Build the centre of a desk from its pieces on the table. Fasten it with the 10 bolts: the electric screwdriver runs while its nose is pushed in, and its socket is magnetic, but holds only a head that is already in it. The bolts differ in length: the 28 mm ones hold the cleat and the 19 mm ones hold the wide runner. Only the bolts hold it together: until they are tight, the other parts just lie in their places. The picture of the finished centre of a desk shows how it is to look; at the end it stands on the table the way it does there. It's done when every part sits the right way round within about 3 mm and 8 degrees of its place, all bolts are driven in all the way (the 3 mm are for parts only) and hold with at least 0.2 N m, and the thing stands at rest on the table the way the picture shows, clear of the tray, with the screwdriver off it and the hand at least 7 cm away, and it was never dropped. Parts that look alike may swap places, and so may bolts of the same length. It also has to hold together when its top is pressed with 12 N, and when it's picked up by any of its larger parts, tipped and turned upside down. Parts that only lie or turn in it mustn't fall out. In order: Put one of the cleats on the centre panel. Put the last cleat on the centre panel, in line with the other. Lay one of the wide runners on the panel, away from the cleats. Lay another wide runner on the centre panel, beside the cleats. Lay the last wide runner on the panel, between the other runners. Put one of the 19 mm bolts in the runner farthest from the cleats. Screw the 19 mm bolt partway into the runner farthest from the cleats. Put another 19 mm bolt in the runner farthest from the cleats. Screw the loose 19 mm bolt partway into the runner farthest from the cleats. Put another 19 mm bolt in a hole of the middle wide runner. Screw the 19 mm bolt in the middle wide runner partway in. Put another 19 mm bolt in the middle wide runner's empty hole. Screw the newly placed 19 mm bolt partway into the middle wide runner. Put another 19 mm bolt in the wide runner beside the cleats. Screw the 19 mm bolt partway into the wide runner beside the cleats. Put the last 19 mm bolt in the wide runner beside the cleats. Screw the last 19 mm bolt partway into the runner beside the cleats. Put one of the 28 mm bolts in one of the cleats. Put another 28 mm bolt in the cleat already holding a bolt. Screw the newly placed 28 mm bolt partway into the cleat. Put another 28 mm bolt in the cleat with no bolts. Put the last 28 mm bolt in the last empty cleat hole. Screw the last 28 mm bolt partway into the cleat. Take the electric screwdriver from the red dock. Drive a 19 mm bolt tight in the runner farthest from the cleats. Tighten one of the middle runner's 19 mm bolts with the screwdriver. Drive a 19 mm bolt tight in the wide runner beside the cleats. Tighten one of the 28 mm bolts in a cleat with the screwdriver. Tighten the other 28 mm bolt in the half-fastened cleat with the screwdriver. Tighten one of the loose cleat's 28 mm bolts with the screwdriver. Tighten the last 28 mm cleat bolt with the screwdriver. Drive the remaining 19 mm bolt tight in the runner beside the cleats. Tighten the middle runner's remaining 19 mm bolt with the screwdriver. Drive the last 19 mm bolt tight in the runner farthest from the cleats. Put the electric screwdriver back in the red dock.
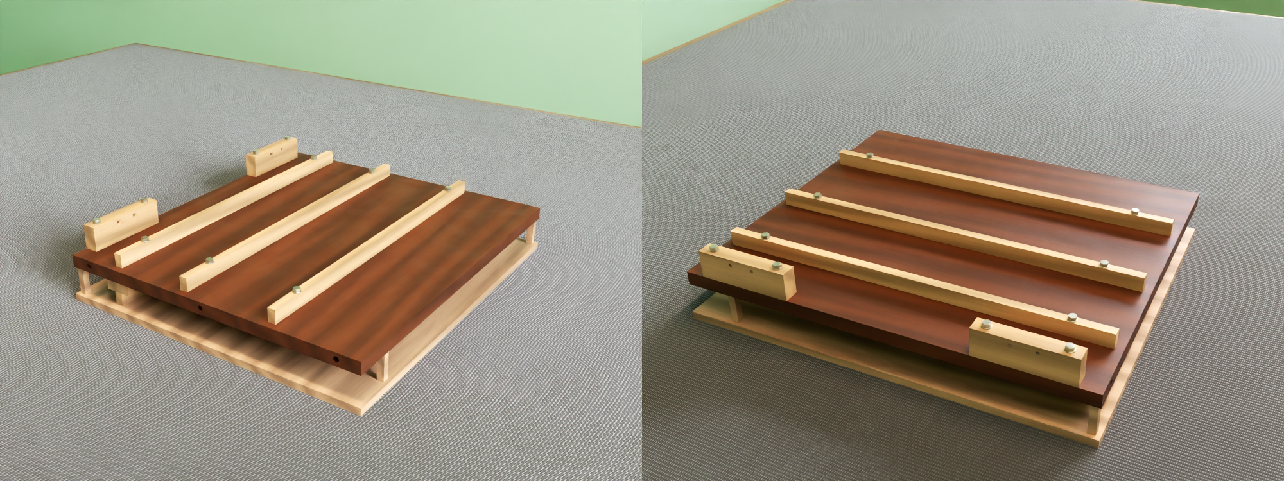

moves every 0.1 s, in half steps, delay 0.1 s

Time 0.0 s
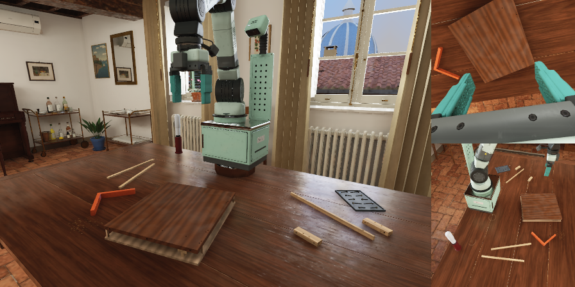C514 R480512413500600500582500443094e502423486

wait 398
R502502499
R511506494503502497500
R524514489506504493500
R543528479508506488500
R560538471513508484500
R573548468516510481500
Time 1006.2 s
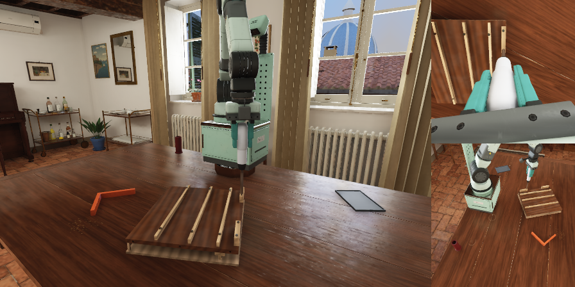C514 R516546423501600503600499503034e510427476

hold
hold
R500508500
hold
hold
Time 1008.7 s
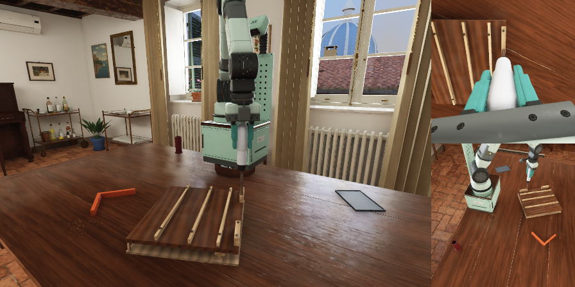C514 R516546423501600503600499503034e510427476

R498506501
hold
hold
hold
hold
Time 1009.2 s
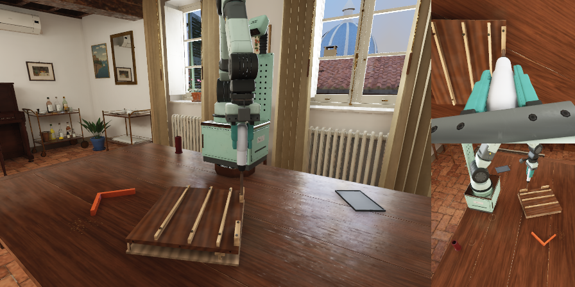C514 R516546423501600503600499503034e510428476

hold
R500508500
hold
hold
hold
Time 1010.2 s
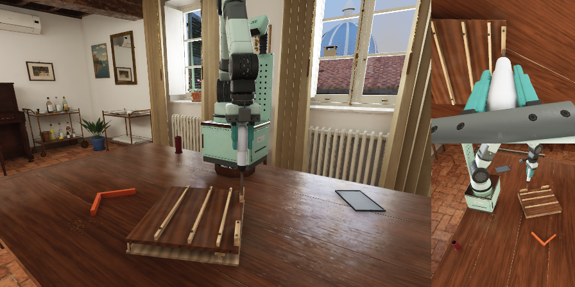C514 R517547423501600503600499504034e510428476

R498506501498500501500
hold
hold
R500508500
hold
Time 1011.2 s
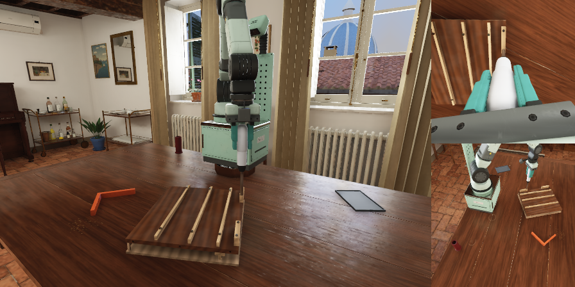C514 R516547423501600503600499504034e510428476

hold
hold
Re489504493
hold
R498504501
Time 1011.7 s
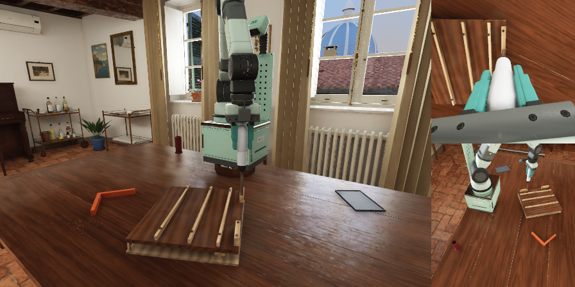C514 R516547423501600503600499504034e509428476

R500500500
R500496500
R500492500
R500492500
R500488500
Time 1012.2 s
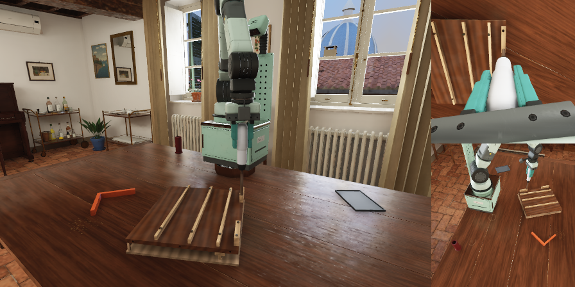C514 R516546423501600502600499504034e508427476

hold
R500496500
R500500500
R500496500
hold
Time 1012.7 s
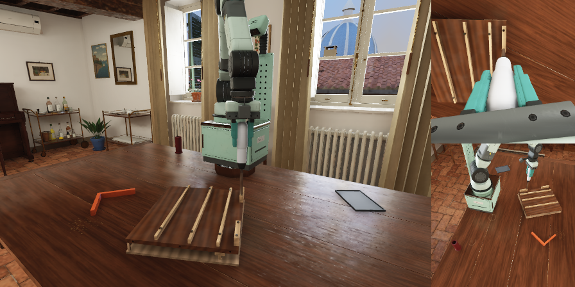C514 R516545423500600502600499504034e508427477

R500494500
hold
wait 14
R500496500
R500492500
R502484506
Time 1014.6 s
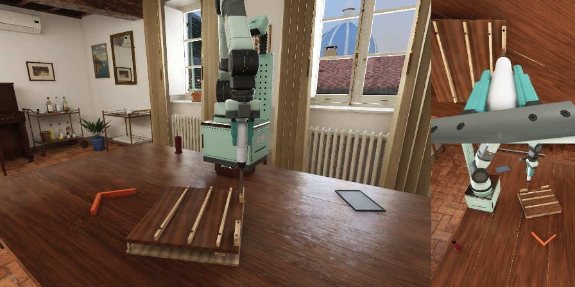C514 R516544423500600502600499504034e508426478

R504476516
R503474531500498500500
R505478547500496500500
R507486551
R506496545501498502500
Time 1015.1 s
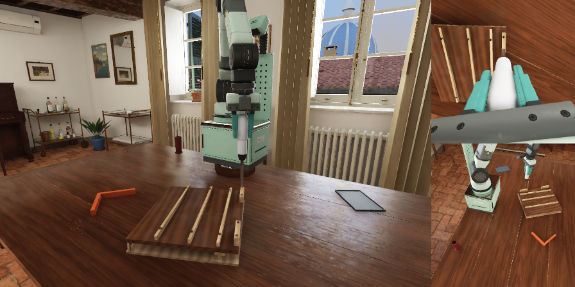C514 R517539429501600502600499505034e509422485

R502502529
R501504515
R501504504
hold
R499500498
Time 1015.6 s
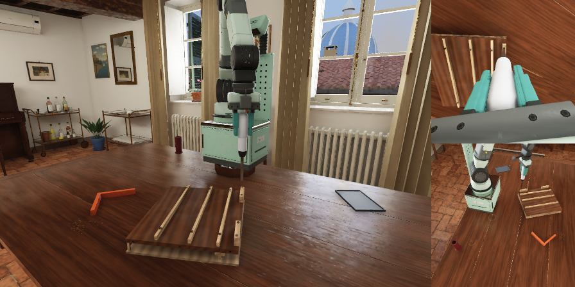C514 R518540436500600502600500506034e510421490

hold
hold
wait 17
R501500502
R501502502
R501502502
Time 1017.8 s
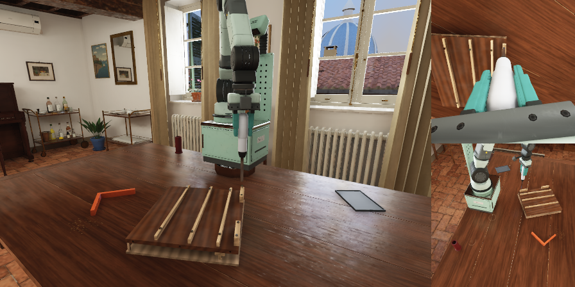C514 R518540436500600502600500506034e510421489

R500502500
hold
hold
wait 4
R500500500
R500504500
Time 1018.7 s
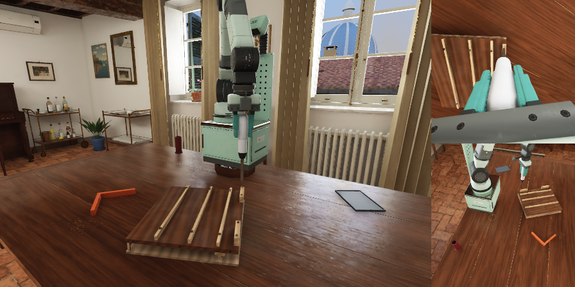C514 R518541436500600502600500506034e510421489

R500506500
R500506500
R500506500
R500508500
R500508500
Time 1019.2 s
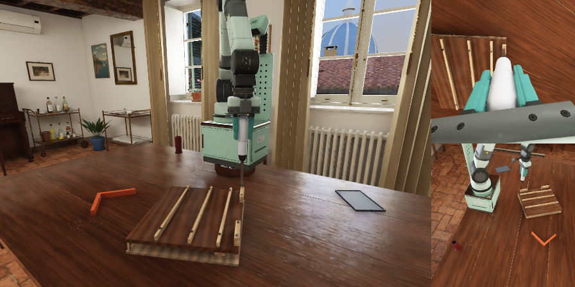C514 R518543436500600502600500506034e510422487

R500506500
R500506500
R499508503
hold
hold
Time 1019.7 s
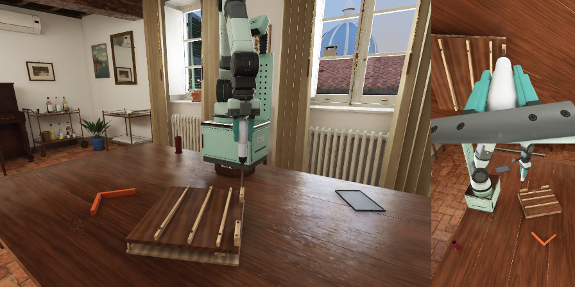C514 R519544436500600502600500506034e510422486

hold
hold
R500506500
hold
R498504501
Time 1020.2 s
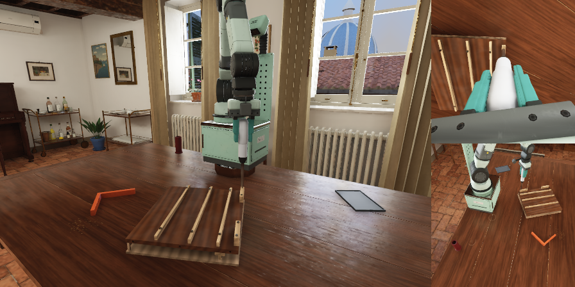C514 R519545436500600502600500506034e510422486

R498506501
hold
hold
hold
R499506503
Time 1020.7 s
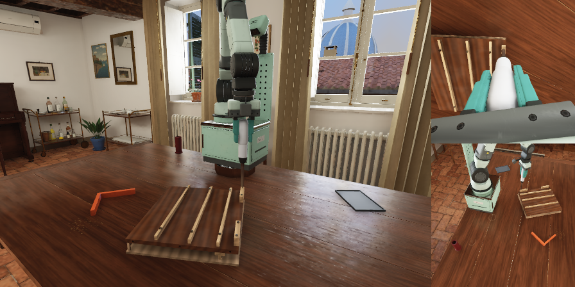C514 R519545436500600502600499506034e510423485

hold
R498506501
hold
R498506501
hold
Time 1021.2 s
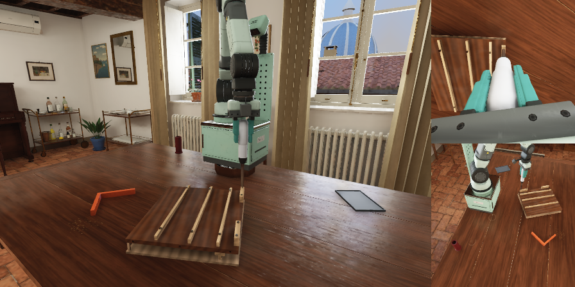C514 R519545436501600502600499506034e510423485

hold
R498506501
hold
hold
R498506501
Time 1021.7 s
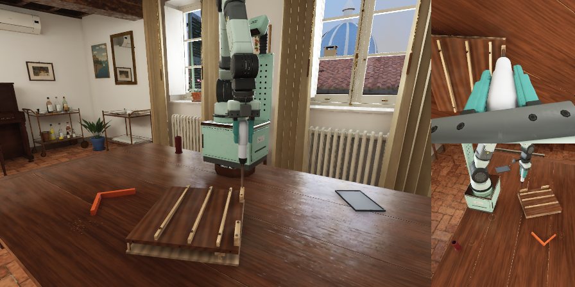C514 R519545436501600502600499506034e510423485

hold
R498506501
hold
R498506501
hold
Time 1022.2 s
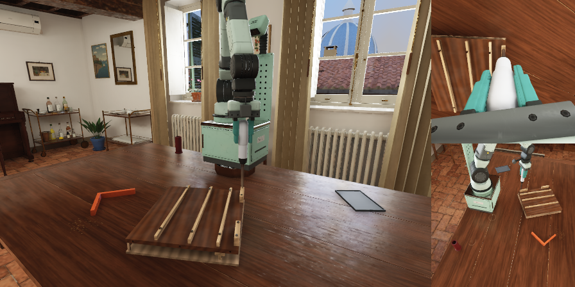C514 R519545436501600502600499506034e510423485

R498506501
hold
R498506501
hold
R498506501
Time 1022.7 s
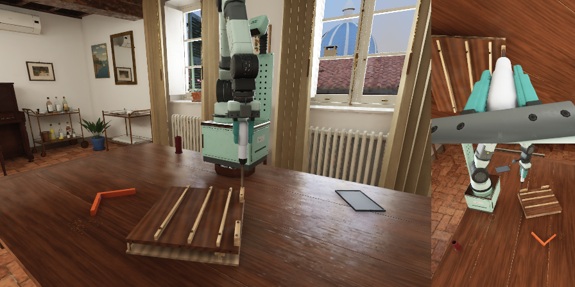C514 R519546436501600502600499506034e510423485

hold
hold
R498506501
hold
R498506501
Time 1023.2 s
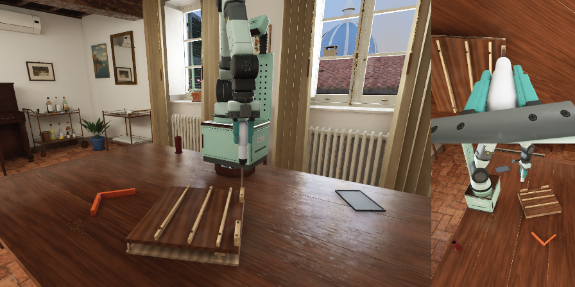C514 R519546436501600502600499506034e510423485

hold
hold
R498506501
hold
hold
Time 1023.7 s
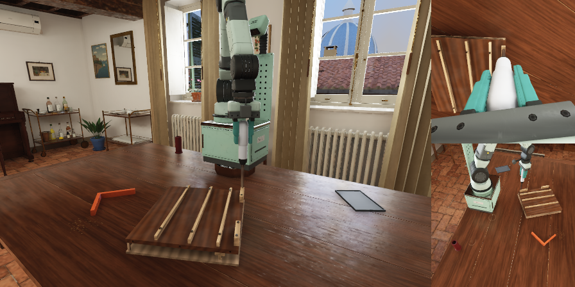C514 R519546436501600502600499506034e510423484

R498506501
hold
hold
R498506501
hold
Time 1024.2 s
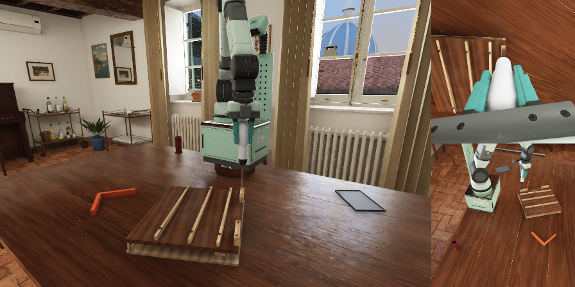C514 R519546436501600503600499506034e510423484

hold
R498506501
hold
hold
R498506501
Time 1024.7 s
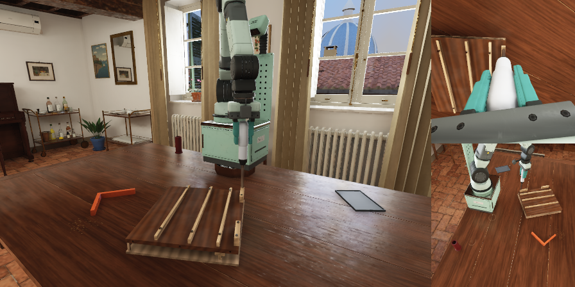C514 R519546436500600503600499506034e510423484

hold
hold
hold
R498506501
hold
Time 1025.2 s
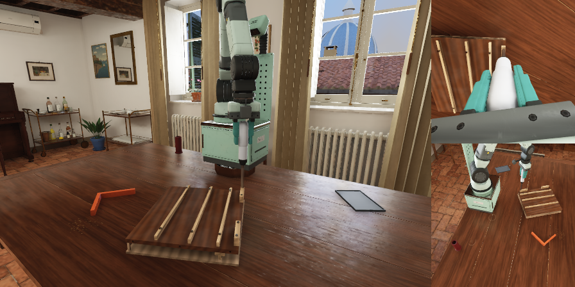C514 R519546436500600503600499506034e510423484

hold
hold
R498506501
hold
hold
